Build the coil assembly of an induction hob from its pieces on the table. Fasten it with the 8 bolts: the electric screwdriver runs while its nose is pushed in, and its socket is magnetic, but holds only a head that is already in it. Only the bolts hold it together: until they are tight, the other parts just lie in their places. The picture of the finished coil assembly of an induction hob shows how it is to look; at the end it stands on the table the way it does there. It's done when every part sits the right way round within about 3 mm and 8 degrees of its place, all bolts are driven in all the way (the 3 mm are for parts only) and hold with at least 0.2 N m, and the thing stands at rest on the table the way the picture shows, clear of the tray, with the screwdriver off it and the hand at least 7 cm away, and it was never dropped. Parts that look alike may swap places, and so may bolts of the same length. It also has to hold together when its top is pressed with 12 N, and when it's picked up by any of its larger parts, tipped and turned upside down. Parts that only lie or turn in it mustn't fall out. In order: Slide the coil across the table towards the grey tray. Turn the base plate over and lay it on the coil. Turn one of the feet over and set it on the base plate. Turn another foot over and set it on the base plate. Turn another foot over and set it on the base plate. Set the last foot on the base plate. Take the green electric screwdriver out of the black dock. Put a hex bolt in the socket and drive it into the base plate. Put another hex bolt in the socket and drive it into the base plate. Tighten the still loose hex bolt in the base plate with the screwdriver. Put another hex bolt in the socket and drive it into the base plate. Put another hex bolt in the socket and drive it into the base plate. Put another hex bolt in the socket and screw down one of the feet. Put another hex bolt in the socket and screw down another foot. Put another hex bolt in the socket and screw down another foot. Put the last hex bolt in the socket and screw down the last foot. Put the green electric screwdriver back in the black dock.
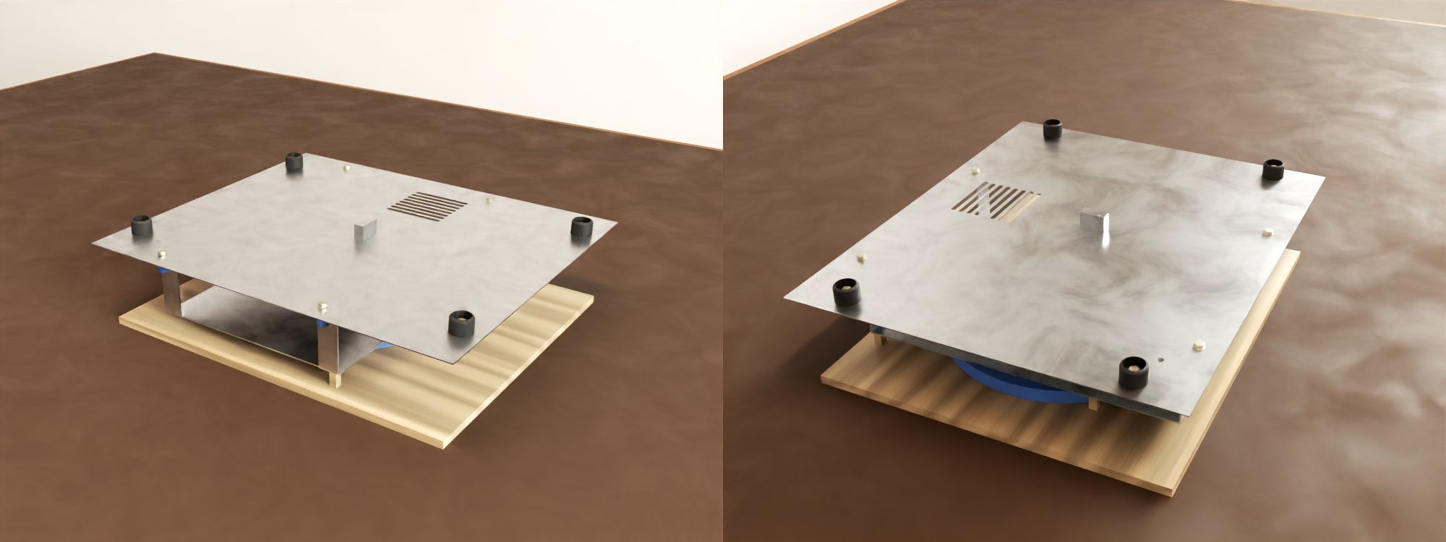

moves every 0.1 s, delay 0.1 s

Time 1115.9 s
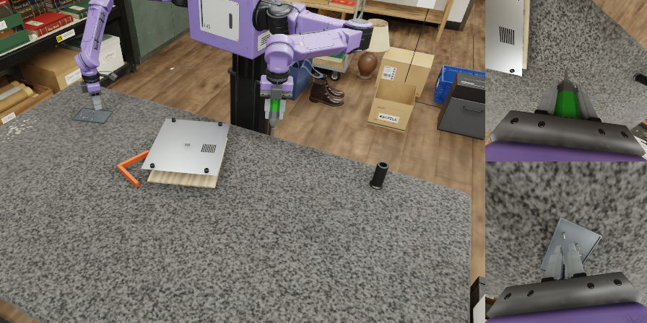C541 R348723590496600498543500410012e368617655 L527666493500600500600500492033e597619542

L435500524500511501500
L436500526500511501500
L437499527500511501500
L437498527500511500500e452514469
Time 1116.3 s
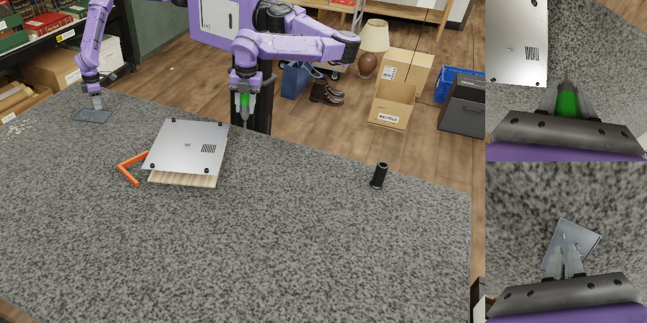C541 R348724590496600499543500410012e368617655 L504666502500600500598500479033e585624530

L437498528500511500500
L437499528500511501500
L439500529500511501500e444508479
L440499531500511501500
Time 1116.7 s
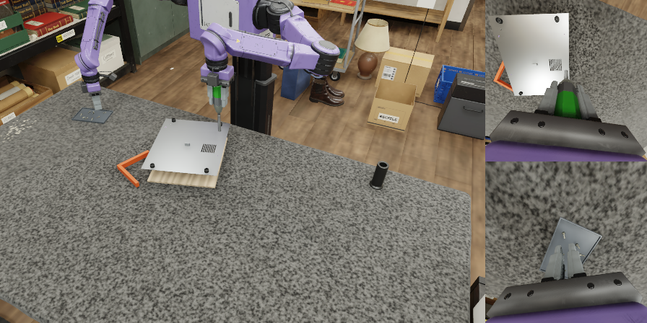C541 R348724590497600499543500410012e368616655 L482666511500600500594500466033e567628519

L441498534500511501500e440505487
L441497536499510501500
L444498539499510501500e440502496
L447500541500509500500
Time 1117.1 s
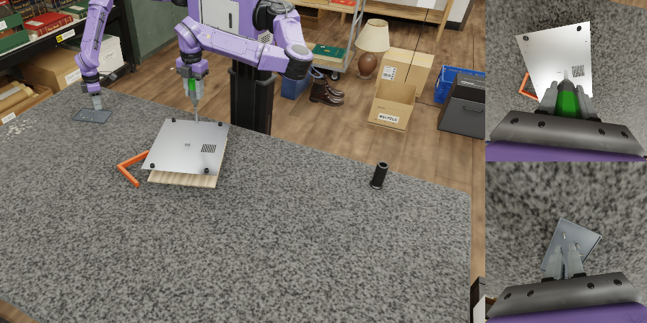C541 R348724590497600498543500410012e368617655 L464666522500600500590500455033e546630514

L450500543500509501500e444501504
L452500544500509501500
L451498546500509501500e444500513
L450498547500508501500
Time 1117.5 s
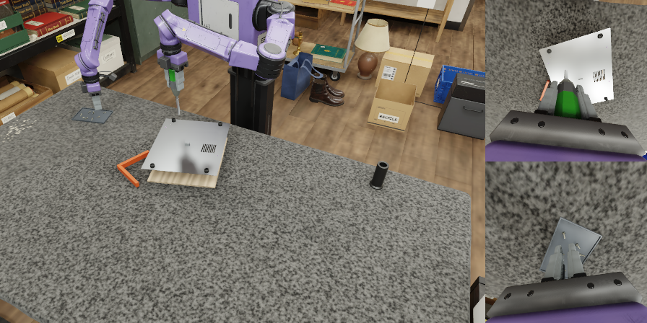C541 R348724590497600499543500410012e368617655 L444666538500600500583500445033e525630515

L448498548500508501500e441500523
L449500548500508501500
L450500546500508500500e445501531
R500499500 L452500544500508501500
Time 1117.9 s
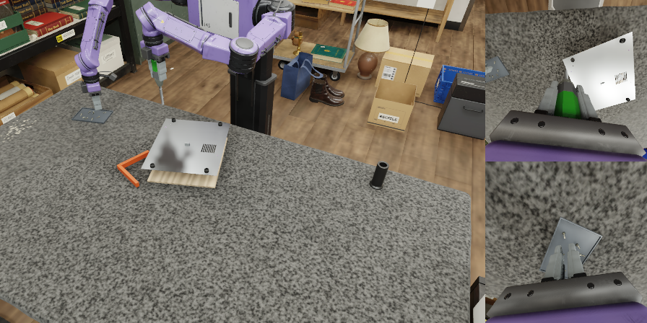C541 R348724590497600498543500410012e368616655 L426666555500600500577500437033e505629523

L456500539500507501500e456502535
L462498534500506501500
L471498525500505501500
L479499519500504501500
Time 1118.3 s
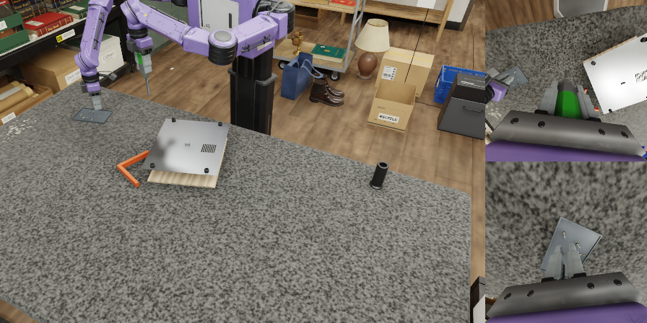C541 R348723590497600498543500410012e368617655 L411666569500600500572499430033e488628535

L486499512e488502514
L490498507
L493498504500501501500
L495498504
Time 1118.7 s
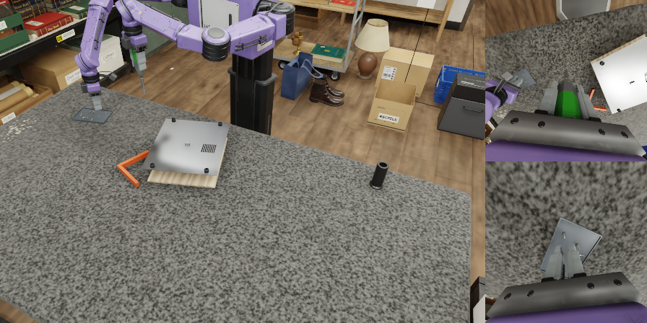C541 R348724590497600498543500410012e368617655 L406666574500600500570500428033e482628542

L496499504500501500500
L497499504
L497499503
L497499503500501500500
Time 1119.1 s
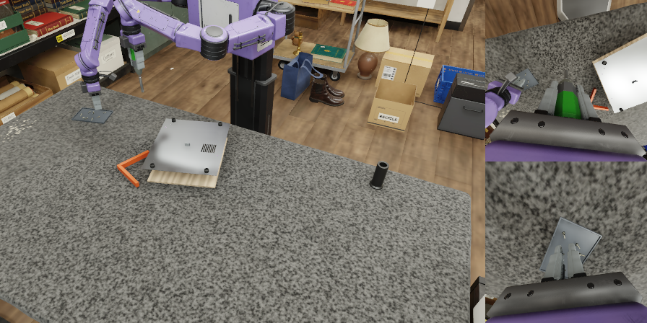C541 R348724590497600498543500410012e368617656 L405666575500600500569500427033e481628543

L498499502
hold
hold
hold
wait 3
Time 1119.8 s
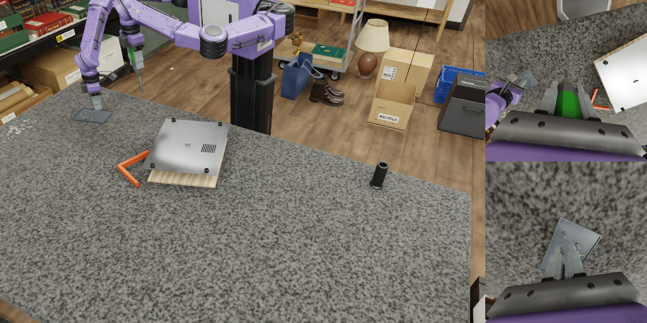C541 R348724590497600498543500410012e368617656 L404666576500600500568500427033e480628545

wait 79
R501501500
R501503501
R502505502500501500500
R502506502
R503507502500502500500
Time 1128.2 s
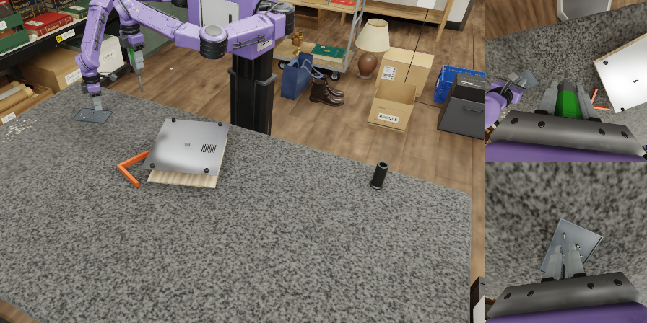C541 R349725591497600499542500409012e368618655 L404666576500600500568500427033e480628544

R502507501
R502507501
R501506501500501501500
R502506501
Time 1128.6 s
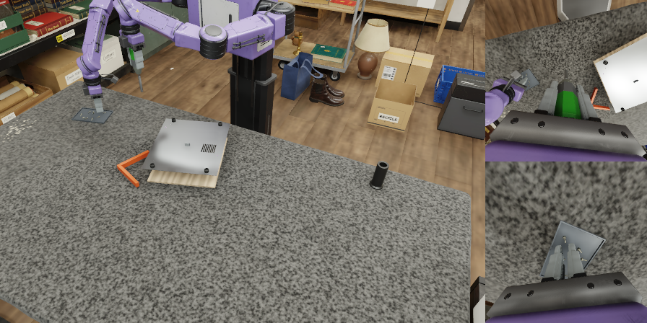C541 R349727591497600499541500409012e368619654 L404666576500600500568500427033e480628544

R502505501500501500500
R502505501
R501504500
R501504500
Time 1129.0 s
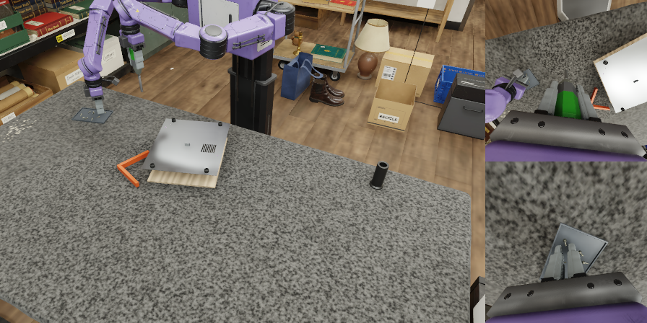C541 R350729591496600499540500408012e368619654 L404666576500600500568500427033e480628544

R500503500
R500503500
hold
R500501499
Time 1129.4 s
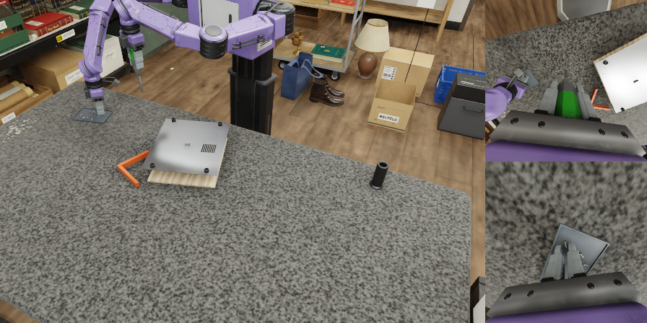C541 R350731591496600499540500408012e368620653 L404666576500600500568500427033e480628544

hold
R500501500
hold
hold
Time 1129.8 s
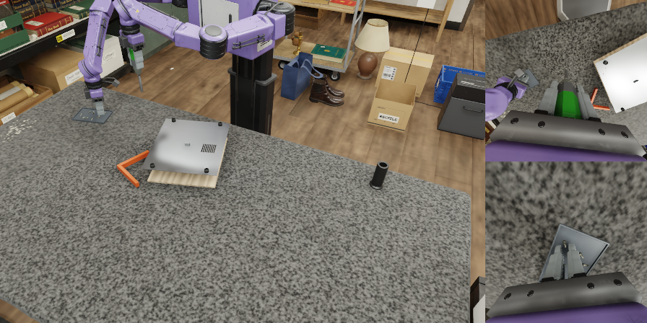C541 R350731591496600499540500408012e368620653 L404666576500600500568500427033e480628544

R501500500
R501501500
hold
R500500500
R501500500
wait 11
R500499500
hold
hold
R500500500500500500495
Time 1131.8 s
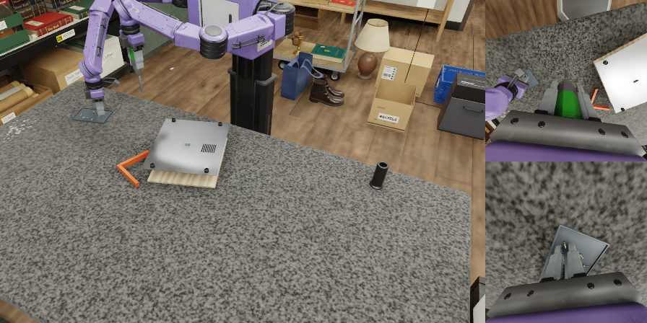C541 R350731591496600499540500408012e368620652 L404666576500600500568500427033e480628544

hold
R501501500500500500497
R501500500
hold
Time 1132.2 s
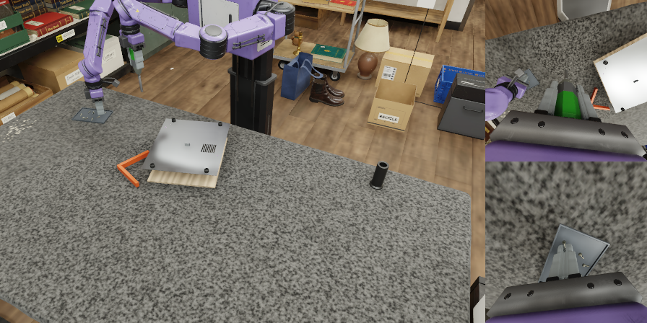C541 R350731591497600499540500408002e368620652 L404666576500600500568500427033e480628544

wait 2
R500495500
R500489500
R500478500
R502469500500501499500
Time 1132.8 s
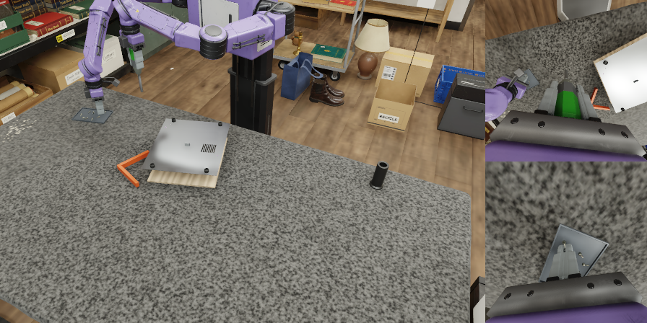C541 R350730591496600499540500408002e368619653 L404666576500600500568500427033e480628544

R508459499501504493500
R516456499502508486500e501488515
R526463498503512476500
R533474498504515469500
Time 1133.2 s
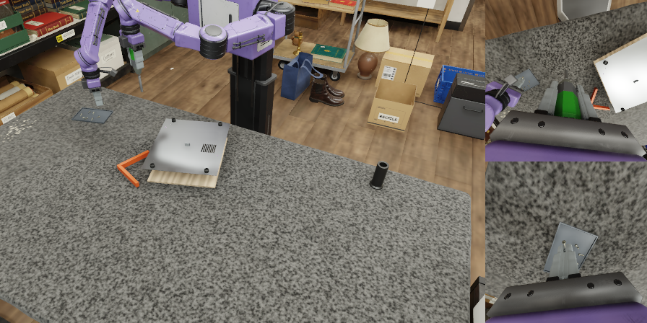C541 R352717591503600499536498407002e368614658 L404666576500600500568500427033e480628544

R538482497504516465500
R539487496503517464500
R539489495501518464500
R538492495500519464500
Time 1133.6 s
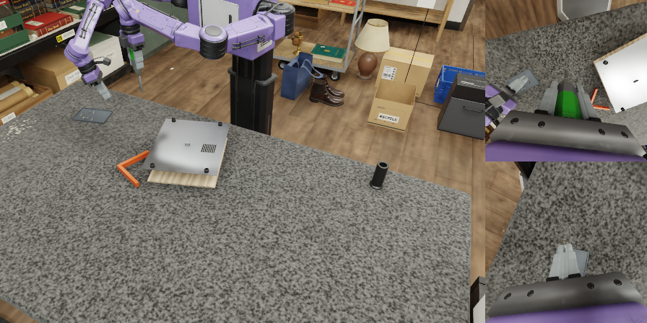C541 R364709590540592499516492402002e368616658 L404666576500600500568500427033e480628544

R537493495498520464500
R535494494497520464500
R533493493496521465500e500527513
R532493492495522466500
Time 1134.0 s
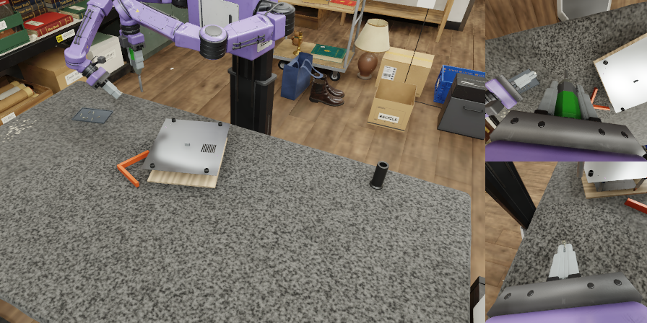C541 R377707588572567485489489401002e367622659 L404666576500600500568500427033e480628544

R531493492493524467500
R531492491492524469500
R531493488493524471500
R533494485494521475500
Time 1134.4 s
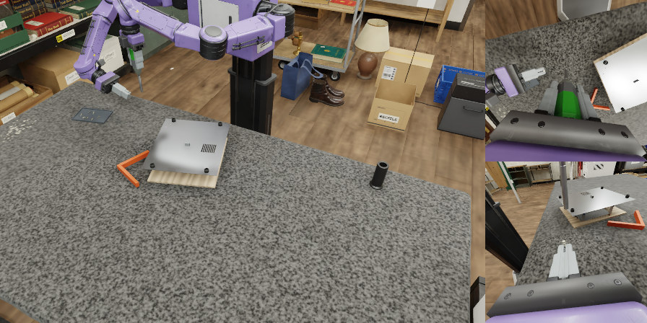C541 R388704585585534459459492409002e368631665 L404666576500600500568500427033e480628545

R533496483496515482500
R530497483
R523499485
R516500489500501499500
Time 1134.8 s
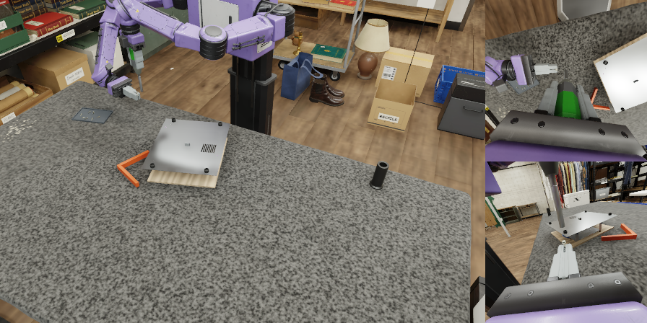C541 R399702580581511442442499419002e369636667 L404666576500600500568500427033e480628545

R511501493
R508500495
hold
hold
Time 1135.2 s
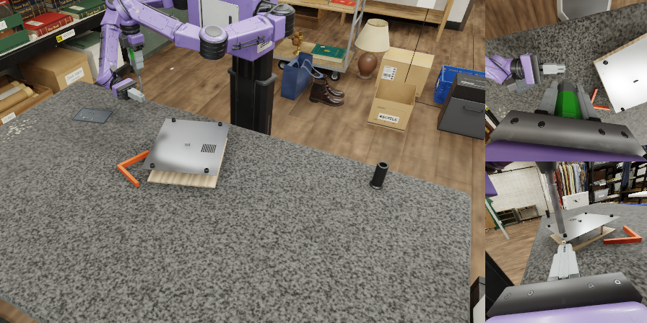C541 R403703576580510441441500419002e369636666 L404666576500600500568500427033e480628545

hold
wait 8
R501500500500500500509
hold
hold
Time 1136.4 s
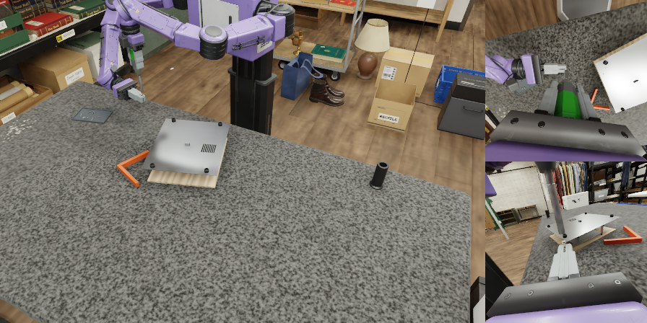C541 R404703576580510441441500419002e369636665 L404666576500600500568500427033e480628545

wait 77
L500500500
L499503501
L498506501
L498506501
